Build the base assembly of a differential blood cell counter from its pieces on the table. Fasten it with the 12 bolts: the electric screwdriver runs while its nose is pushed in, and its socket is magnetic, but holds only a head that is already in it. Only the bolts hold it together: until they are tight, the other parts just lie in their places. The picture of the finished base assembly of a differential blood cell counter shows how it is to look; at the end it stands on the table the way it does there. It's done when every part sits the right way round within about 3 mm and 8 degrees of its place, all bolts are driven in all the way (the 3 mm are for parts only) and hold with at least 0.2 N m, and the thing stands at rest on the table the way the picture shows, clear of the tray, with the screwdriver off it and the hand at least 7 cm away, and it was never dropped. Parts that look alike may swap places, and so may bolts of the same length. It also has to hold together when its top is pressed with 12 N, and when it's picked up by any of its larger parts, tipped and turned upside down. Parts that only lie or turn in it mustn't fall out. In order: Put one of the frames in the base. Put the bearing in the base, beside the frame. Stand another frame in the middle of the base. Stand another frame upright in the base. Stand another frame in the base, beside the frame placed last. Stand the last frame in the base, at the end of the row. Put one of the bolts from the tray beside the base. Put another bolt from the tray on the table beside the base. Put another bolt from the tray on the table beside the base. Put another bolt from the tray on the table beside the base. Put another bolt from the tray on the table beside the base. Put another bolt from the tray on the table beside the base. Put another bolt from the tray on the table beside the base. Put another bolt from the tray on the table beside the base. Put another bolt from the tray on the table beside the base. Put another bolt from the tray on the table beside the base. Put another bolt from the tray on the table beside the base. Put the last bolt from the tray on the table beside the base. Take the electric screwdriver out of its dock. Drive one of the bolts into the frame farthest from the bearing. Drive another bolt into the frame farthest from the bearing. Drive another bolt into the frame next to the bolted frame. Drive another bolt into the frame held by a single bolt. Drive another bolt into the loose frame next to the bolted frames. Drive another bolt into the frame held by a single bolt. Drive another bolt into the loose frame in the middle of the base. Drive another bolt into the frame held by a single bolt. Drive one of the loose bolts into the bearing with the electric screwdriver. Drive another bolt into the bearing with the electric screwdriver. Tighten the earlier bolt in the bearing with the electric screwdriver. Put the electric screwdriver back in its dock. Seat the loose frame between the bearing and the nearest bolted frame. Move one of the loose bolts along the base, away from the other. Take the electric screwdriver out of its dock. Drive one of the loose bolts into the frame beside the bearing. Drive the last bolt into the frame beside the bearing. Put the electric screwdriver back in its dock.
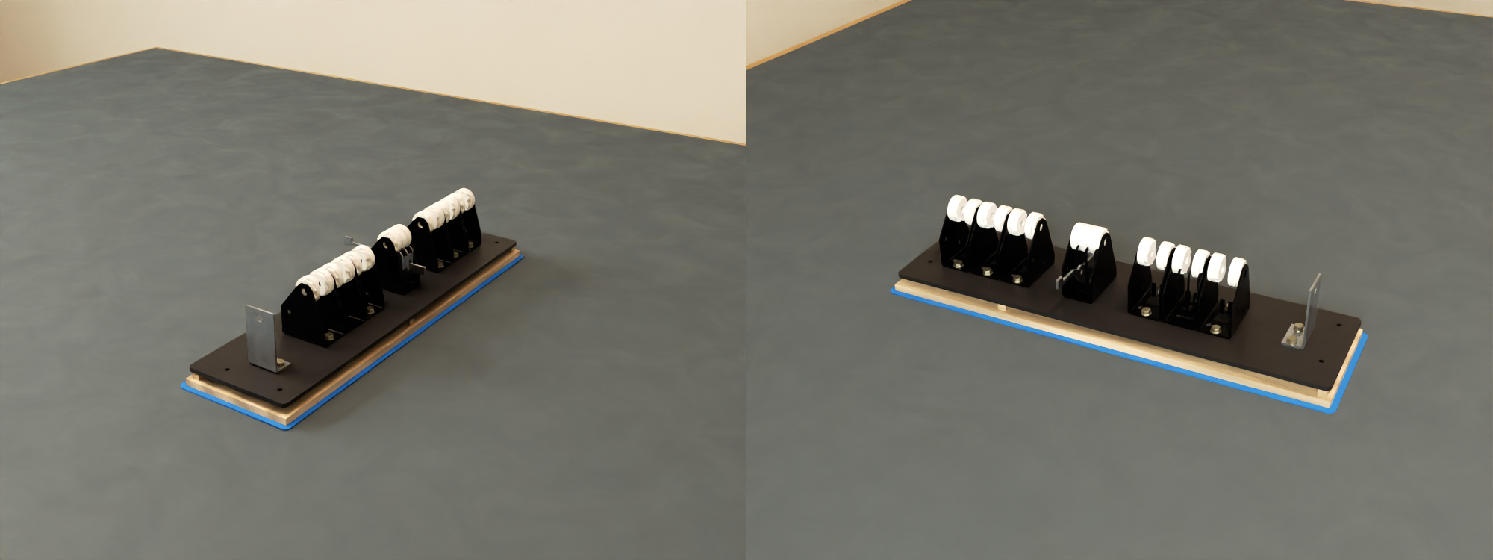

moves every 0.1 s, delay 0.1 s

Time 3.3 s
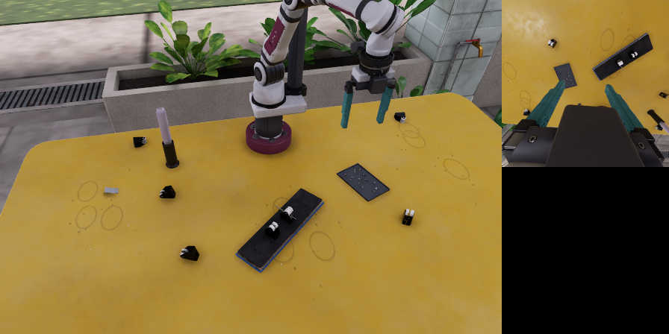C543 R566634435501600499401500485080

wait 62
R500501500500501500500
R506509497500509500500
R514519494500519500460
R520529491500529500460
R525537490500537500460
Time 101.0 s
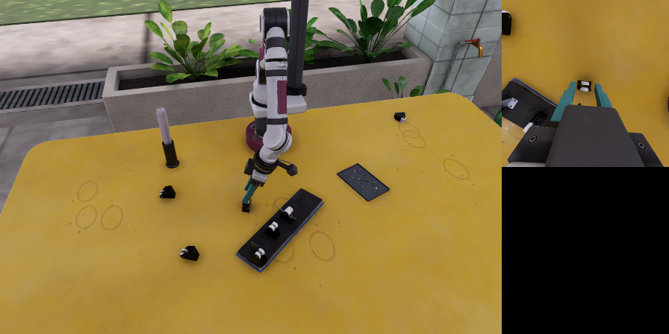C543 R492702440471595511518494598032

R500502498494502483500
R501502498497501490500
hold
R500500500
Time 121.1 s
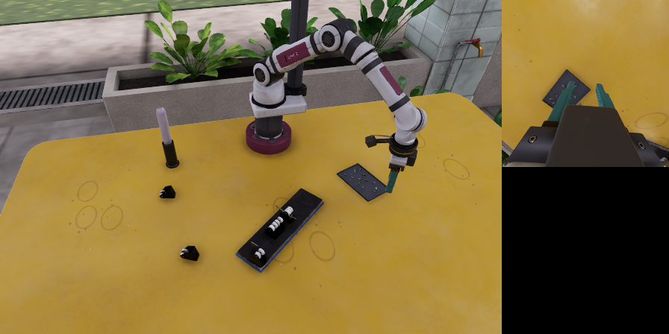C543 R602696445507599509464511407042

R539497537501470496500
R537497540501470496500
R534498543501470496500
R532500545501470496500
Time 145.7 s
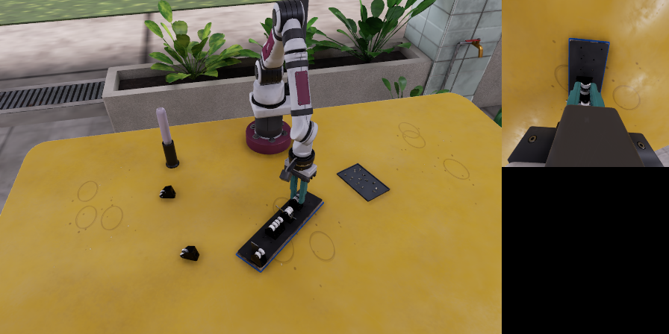C543 R531703436501600500575499434018

R502504499
R501503499
R501502499
R501502499
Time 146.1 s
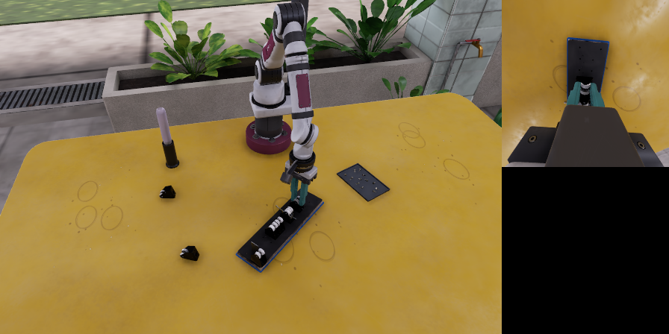C543 R531704436501600500575499434018

R500502500
hold
hold
hold
hold
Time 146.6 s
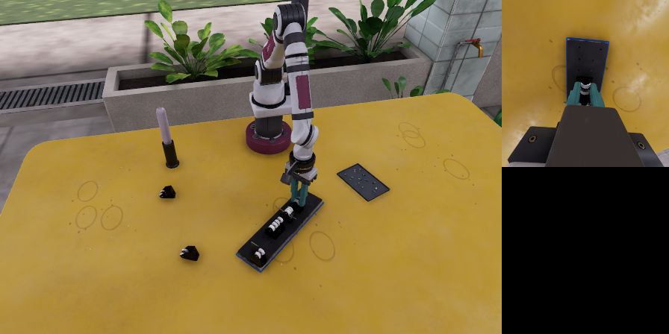C543 R531705436501600500575499434018

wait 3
R500501499
R500501499500499500515
R500501499500499500511
hold
hold
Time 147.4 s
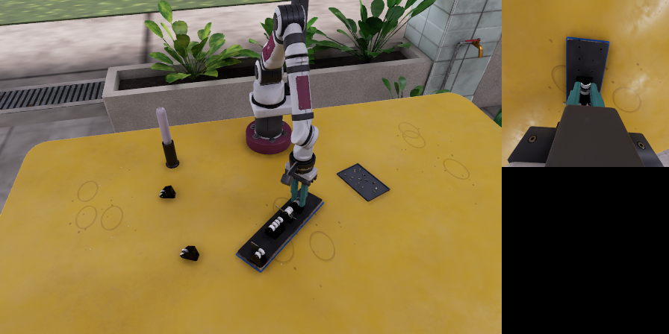C543 R531705435501600501575499434019

R500499500
R500493501
R500488501
R500486501
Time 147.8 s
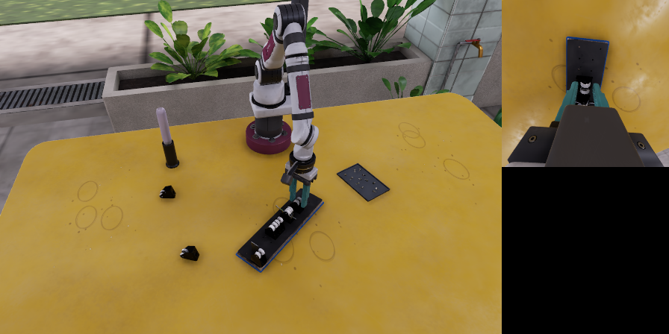C543 R531704435501600500575499434029

R500486500
R500491500
hold
hold
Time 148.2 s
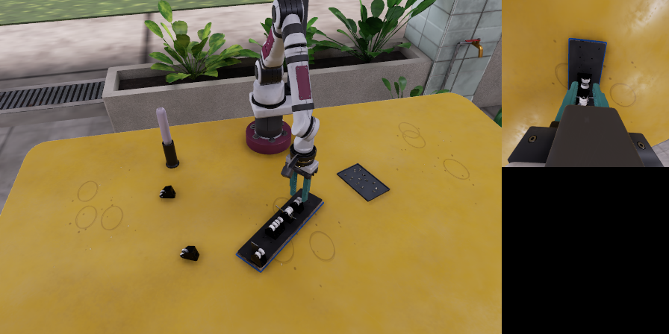C543 R531698435501600500576499434029

hold
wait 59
R498500497499502500500
R490499487499507502500
R480499476498512504509
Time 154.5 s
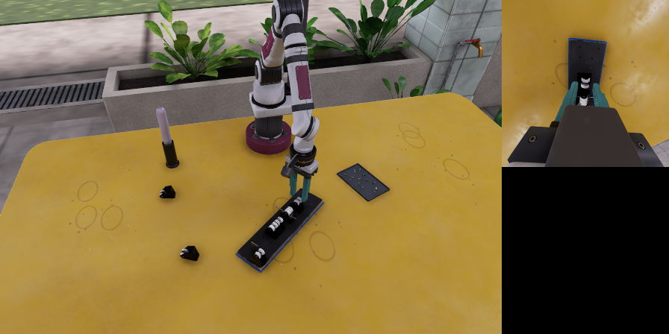C543 R531699435501600500575499434029

R469499467497516506500
R461499463497518507500
R457500464497520508500
R455500467496520508500
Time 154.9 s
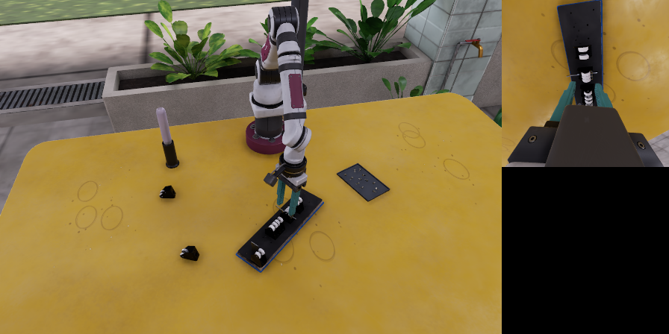C543 R519698422494600498558502419038

R454500471496519508500
R453499474497518508500
R451498476497518508500
R449497478497518509500
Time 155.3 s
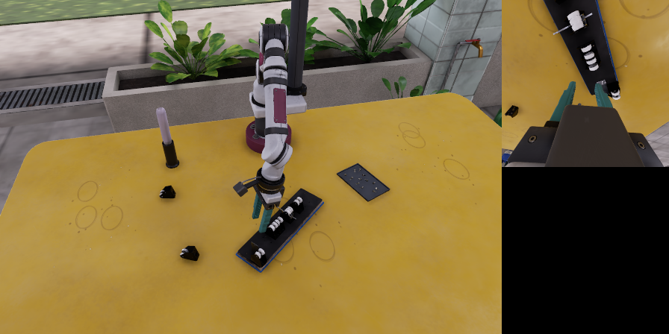C543 R499698409483598498532504405038

R448496481497518509500
R448497483497517508500
R447498484497517508500
R446500486497516508500
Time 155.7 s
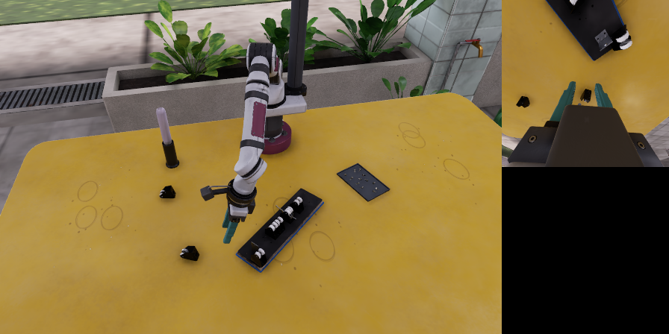C543 R477697400472596501505503400038

R447503489498515508500
R453508493498514507500
R471517497498509505500
R488521499499503503500
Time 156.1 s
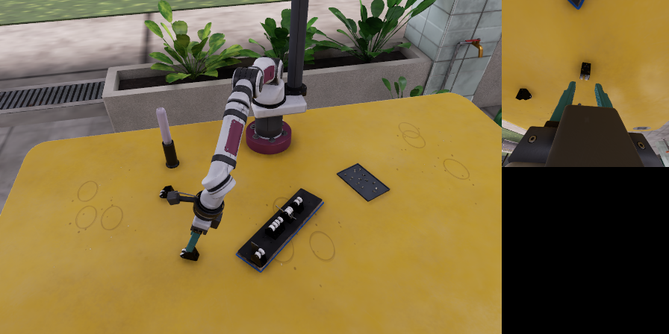C543 R455699396464593507482500402038

R496513499
R499504499
hold
hold
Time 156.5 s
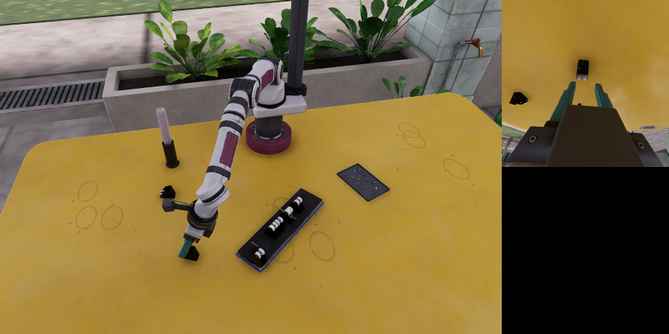C543 R452704395462592507479499402038

hold
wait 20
R501505502500501500500
R502512506500504500500
R501517507
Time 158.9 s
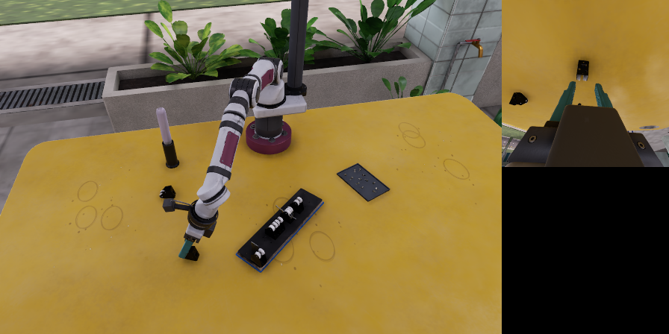C543 R452705396462592507478499402038

R500519504
R500516501
R500512500
R499507499
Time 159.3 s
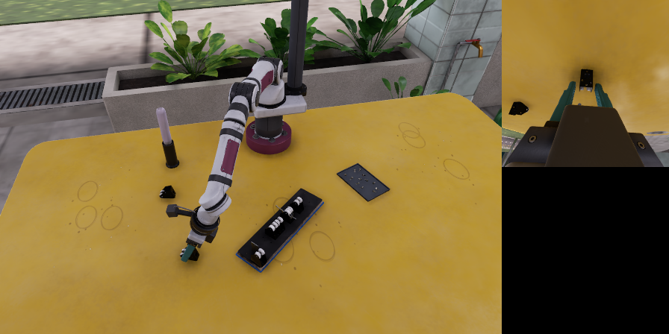C543 R452713398462592509475499403038

R499504499
R500502500
R501501500
hold
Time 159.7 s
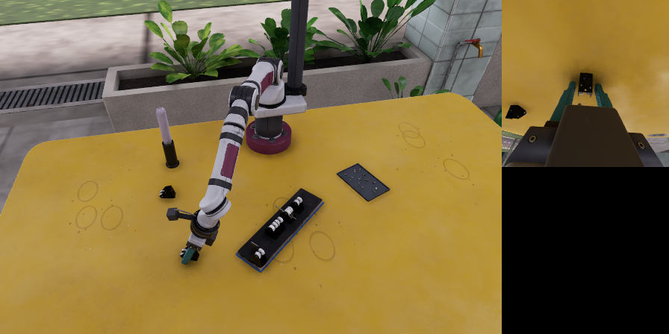C543 R452715397462592508476499403038

R500500500500501500462
hold
hold
hold
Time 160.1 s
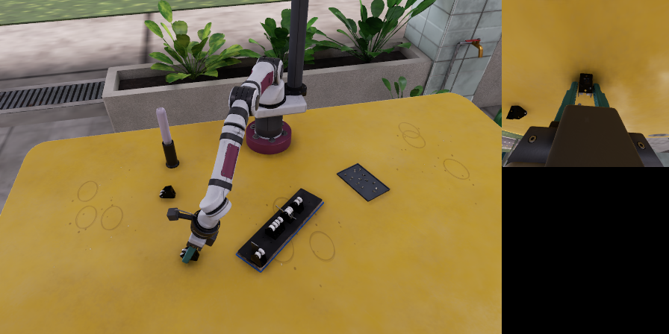C543 R452715397462592509475499403023

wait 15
R500499500
R500496500
R500492499
R500488499
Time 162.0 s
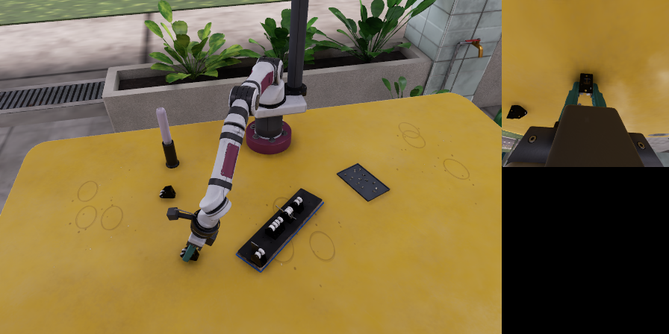C543 R452714397462592509475499403022

R503486502
R515488508500499500500
R527492515
R538496523500499500500
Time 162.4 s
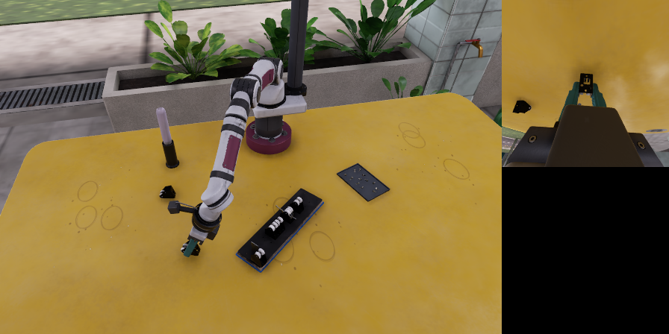C543 R455709399462592508476498403022

R544498529500498500500
R545498533500498500500
R542500533500499500500
R535505530500499500500
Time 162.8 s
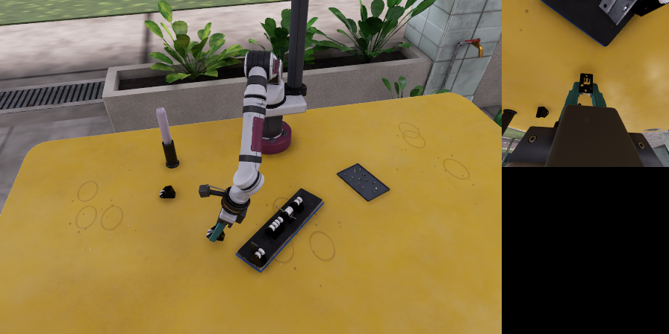C543 R472708410460592505479496402022

R526509525
R514512514501500499500
R505513505
R501510501
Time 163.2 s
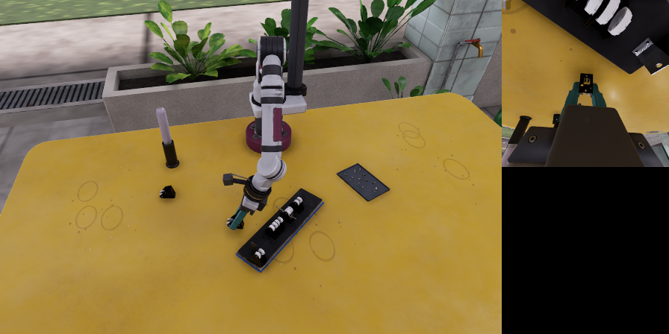C543 R483711420459591504480495402022

R500506500
R500503500
R500501500
hold
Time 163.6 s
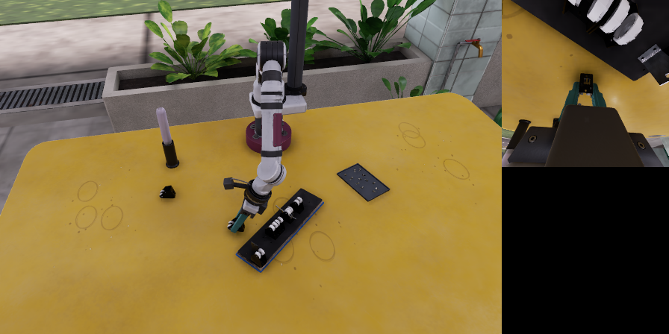C543 R484714421460592505480496402022

R500500499
hold
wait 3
R500500500500500500516
hold
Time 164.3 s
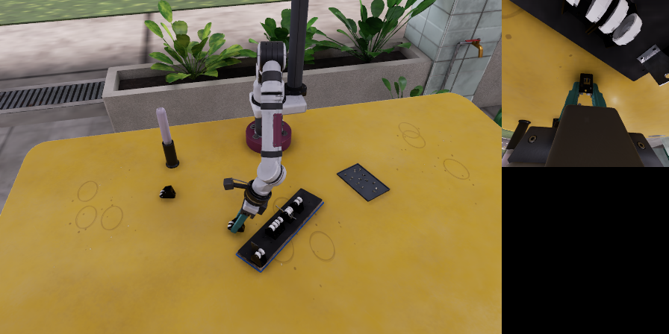C543 R484714420460592504480496402022

hold
hold
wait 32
R499496500
R499491500
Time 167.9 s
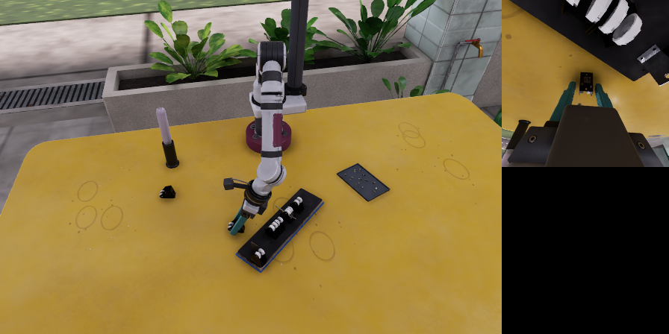C543 R484714420460592504480496402038

R499485501
R500479502
R500478501497506498500
R500482500493514494500
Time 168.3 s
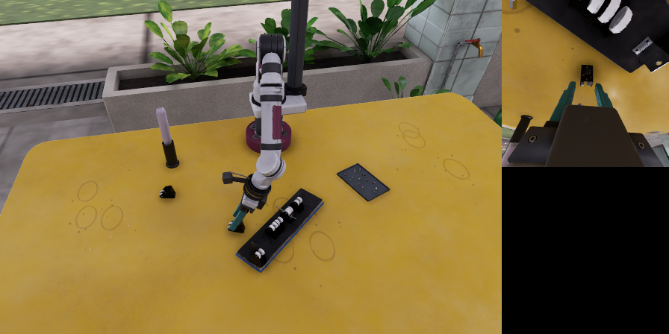C543 R484706421461592504479495402038

R500487500490524490500
R501489499488531488500
R501491499489535486500
R501494499490536485500
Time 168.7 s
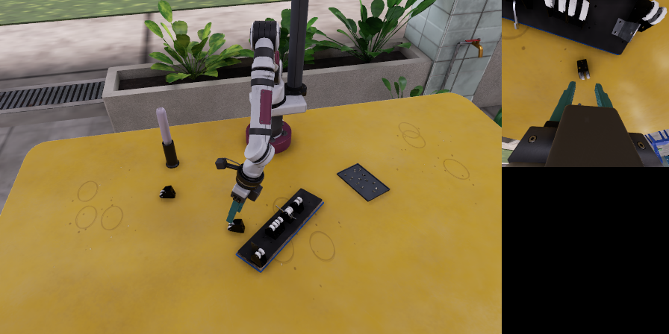C543 R484701420474596501448487416038

R501496499492536485500
R502497500494536485500
R502498500497537484500
R502499500499537483500
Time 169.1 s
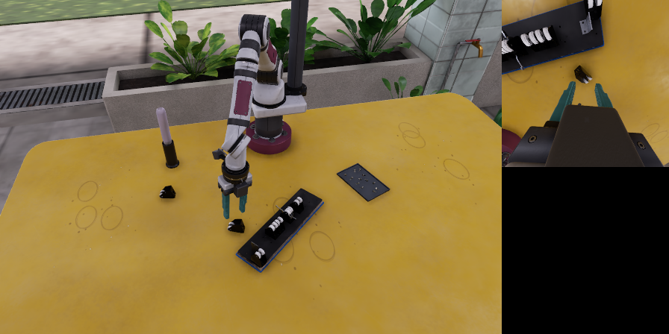C543 R485699420496600497410495458038

R502500500501536483500
R501500499503535483500
R501500499505535483500
R501500500507535483500
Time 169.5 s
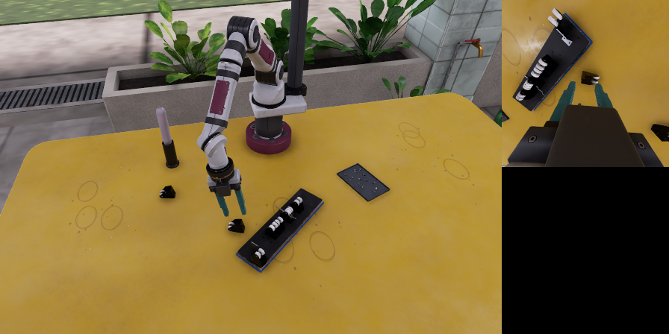C543 R486698419522597494405523519038

R501500501509535482500
R501501501511534482500
R501502500513532482500
R501502499515532481500
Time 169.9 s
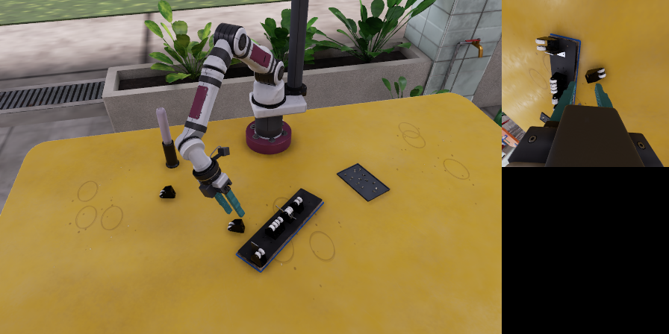C543 R487698419544589491437538568038

R501503499517531481500
R501504499519529481500
R501506500520528481500
R501508500521526482500
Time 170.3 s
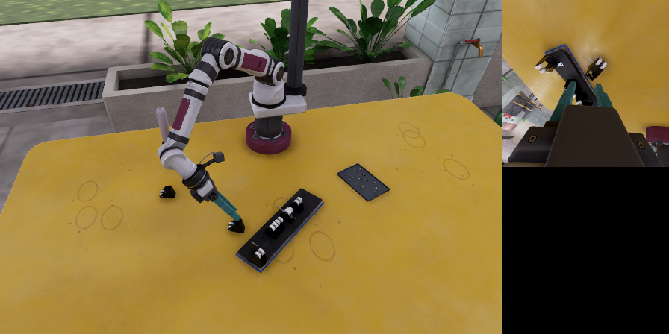C543 R487699419561578490479529593038

R501508500519521484500
R501506500515515488500
R501504500509509493500
hold
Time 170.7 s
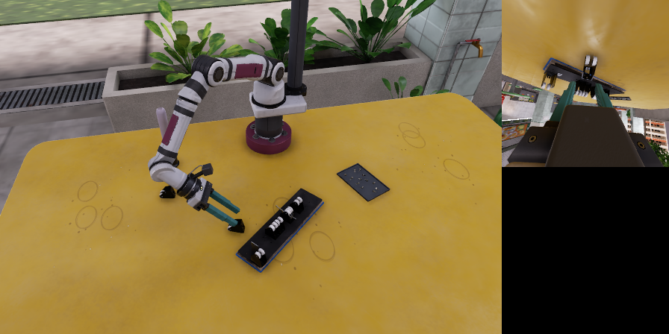C543 R487702419576564488516499599038

hold
R499500500500500500500
hold
hold
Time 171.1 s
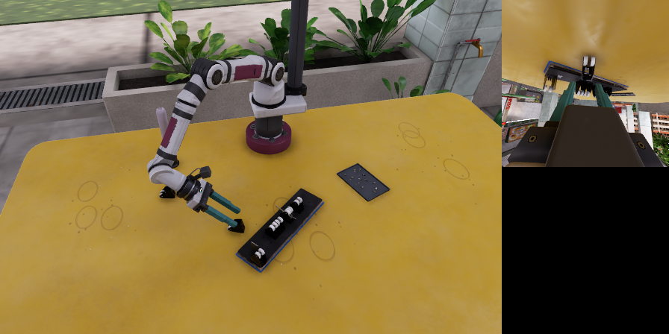C543 R487703419576564488517498598038

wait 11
R500501501
R500507502
R500515502
R500518501500501500500
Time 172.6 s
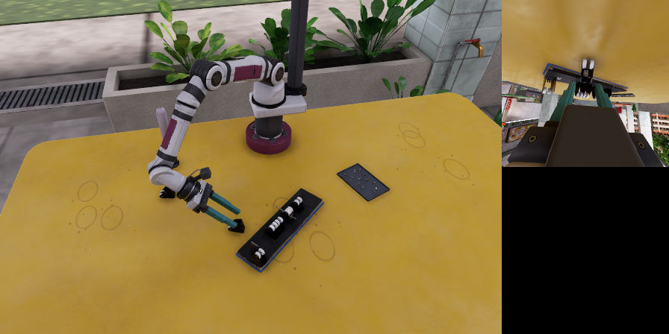C543 R487705419576564488517498598038

R500517501
R500512501
R500508500
R499505500
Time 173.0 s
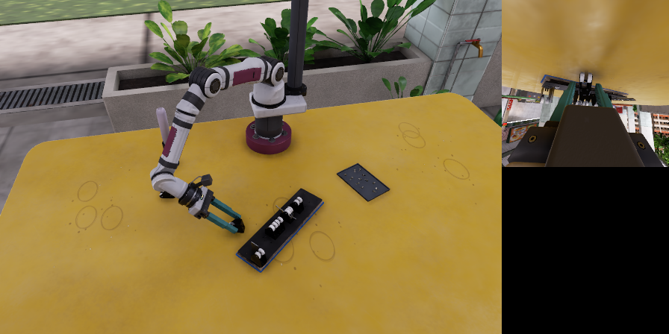C543 R487711420576563487518498598038

R499504500
R500502500
R501501500
hold
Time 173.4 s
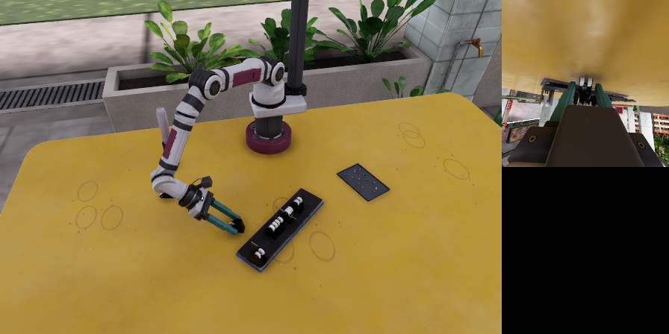C543 R487713419576564487518498598038

hold
R500500500500500500462
hold
hold
hold
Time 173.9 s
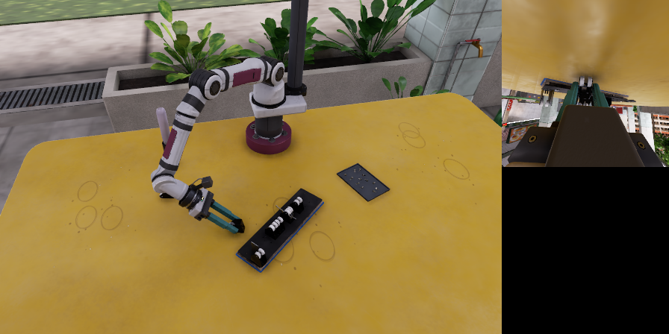C543 R487713419576564487518498598023

hold
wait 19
R500496500
R499491500
R499488500
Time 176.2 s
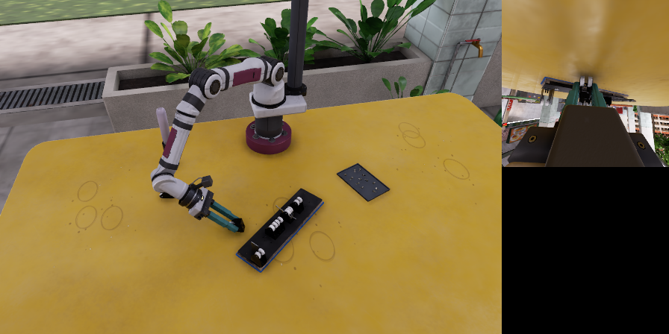C543 R487711420576564487518498598022

R500486499499500501500
R505480495498498508500
R511474489497495516500
R520474483496492526500
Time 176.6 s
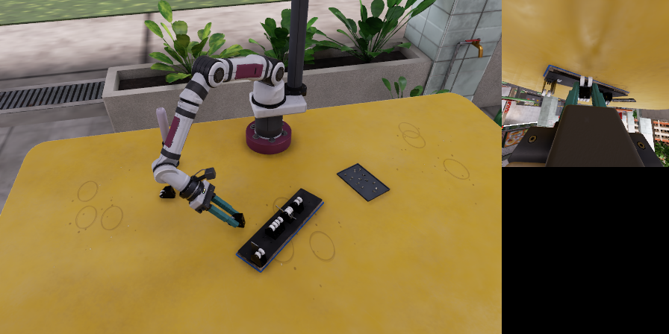C543 R489703417568573487515503599022

R527477479495489534500
R530483479493488538500
R531489479492487537500
R531493480493488535500
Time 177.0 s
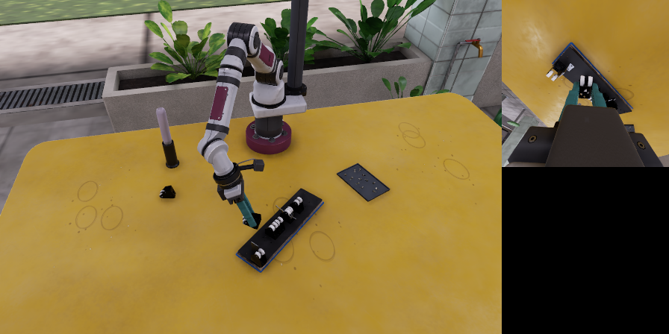C543 R500696410528595488496514599022

R530496481493489532500
R527498484492490529500
R525501486493491527500
R525503487493491528500
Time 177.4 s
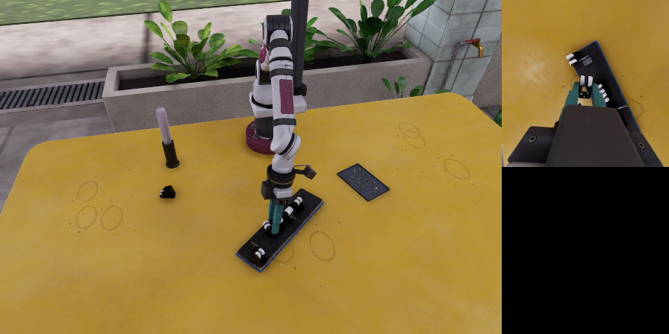C543 R512695402484596479472516595022

R526506486492490530500
R530512485491490532500
R534518485491490533500
R529524488491491528500
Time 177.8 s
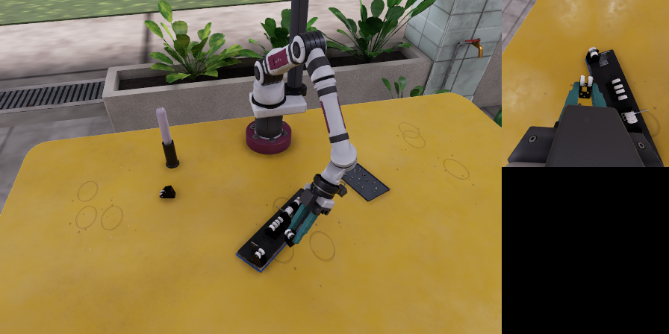C543 R524698396447577464453508588022

R520528494493494520500
R510524498496497511500
R501517500
R498512501
